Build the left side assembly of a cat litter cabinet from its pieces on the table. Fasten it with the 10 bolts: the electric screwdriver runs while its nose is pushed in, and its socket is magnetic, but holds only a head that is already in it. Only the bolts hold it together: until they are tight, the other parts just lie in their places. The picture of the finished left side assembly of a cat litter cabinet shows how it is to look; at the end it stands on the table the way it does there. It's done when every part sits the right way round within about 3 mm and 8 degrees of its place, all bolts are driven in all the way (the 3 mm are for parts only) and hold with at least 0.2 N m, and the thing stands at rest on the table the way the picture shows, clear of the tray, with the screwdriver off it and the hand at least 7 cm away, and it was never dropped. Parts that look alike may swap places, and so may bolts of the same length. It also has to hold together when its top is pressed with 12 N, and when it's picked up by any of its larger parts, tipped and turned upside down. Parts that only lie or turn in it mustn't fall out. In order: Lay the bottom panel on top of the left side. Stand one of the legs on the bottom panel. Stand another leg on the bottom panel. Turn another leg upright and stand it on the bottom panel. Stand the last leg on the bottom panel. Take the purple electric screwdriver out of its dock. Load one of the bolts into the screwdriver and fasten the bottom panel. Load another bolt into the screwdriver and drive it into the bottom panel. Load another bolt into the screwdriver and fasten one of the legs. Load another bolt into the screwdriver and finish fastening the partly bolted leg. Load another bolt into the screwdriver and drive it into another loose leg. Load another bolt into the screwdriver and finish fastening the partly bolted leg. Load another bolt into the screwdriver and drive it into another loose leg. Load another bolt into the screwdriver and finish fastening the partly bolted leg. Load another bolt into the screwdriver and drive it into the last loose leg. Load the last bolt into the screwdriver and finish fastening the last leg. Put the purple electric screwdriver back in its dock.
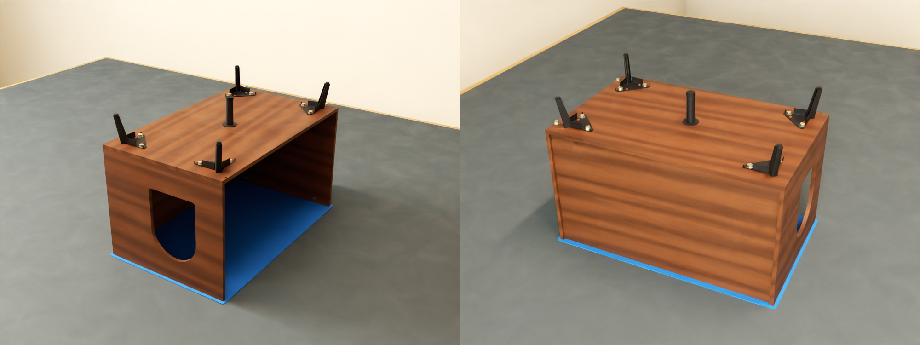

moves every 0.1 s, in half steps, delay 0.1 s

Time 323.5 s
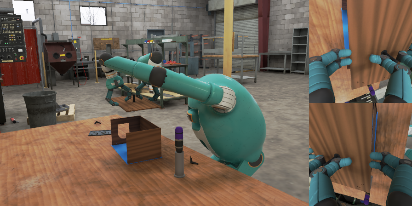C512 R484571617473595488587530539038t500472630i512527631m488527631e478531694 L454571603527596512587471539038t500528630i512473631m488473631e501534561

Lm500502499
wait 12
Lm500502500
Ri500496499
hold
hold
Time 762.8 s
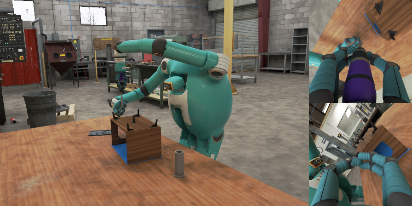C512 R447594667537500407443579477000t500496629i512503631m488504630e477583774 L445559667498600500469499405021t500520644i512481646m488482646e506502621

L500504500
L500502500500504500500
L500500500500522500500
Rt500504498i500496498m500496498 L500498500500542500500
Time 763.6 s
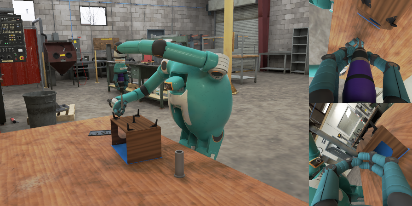C512 R447594667537500407443579477000t500496629i512503631m488503630e477583774 L445560667498600501433499426021t500520644i512481646m488482646e505504620

L500500500500554500500
Rm500499499 L500500500500554500500
Rt500504497i500496497m500496497 L500500500500556500500
L501498502500554500500
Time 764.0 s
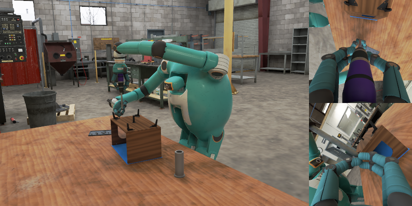C512 R447594667537500407443579477000t500496629i512504631m488503630e477583774 L445560667499600502409500458021t500520644i512481646m488482646e505505620

Rt500502499i500497499m500498499 L501498502500554500500
Ri500497499 L501498502498554501500
Rt500503498i500497498m500498499 L501500502498554501500
Ri500496498m500497499 L500500500500554500500
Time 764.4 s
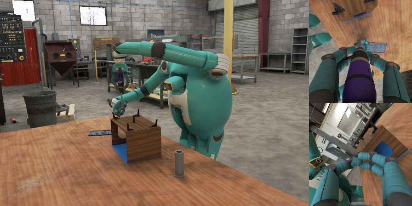C512 R447594667537500407443579477000t500496629i512503631m488503630e477583774 L445560667499600502400499498021t500520644i512481646m488482646e504506620

Rt500502499i500497499m500498499 L499500498500554500500
L500500500500556500500
Rt500503498i500497498 L500498500500556500500
Rm500497498 L500500500500550500500
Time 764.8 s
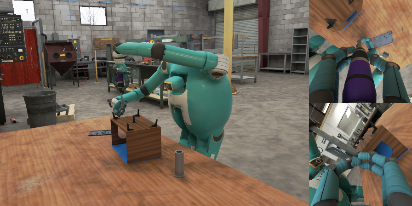C512 R447594667537500407443579477000t500495629i512503631m488503630e476583774 L445560667500600502407500538021t500520644i512481646m488482646e504508620

Rt500504497i500496497 L500500500500530500500
Rm500496498 L500500500498512501500
Rt500501499i500499499m500500499 L500498500
L500496500
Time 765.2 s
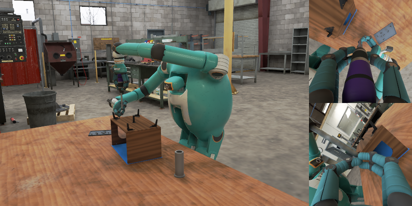C512 R447594667537500407443579477000t500496629i512503631m488503630e477583774 L445561667501600502416500555021t500520644i512481646m488482646e504508620

L500494500
Rt500502499m500498499 L500494500
Ri500498498 L500494500
hold
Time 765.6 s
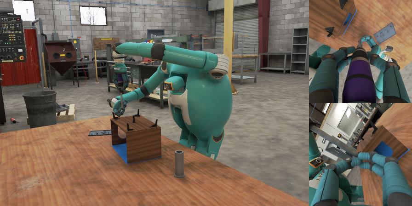C512 R447594667537500407443579477000t500496629i512503631m488504630e476583774 L445560667501600502416500555021t500520644i512481646m488482646e504508621

hold
hold
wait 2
L500496500
hold
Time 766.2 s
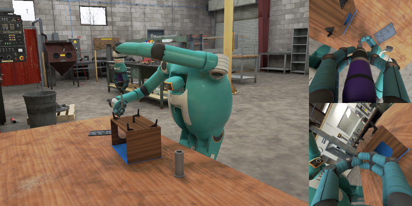C512 R447594667537500407443579477000t500496629i512503631m488503630e476583774 L445560667501600502416500555021t500520644i512481646m488482646e504508621

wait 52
Lm500522490
hold
hold
hold
Ri500499499m500499499
Rt500498500i500502500m500502500
Rt500494500i500506500m500506500
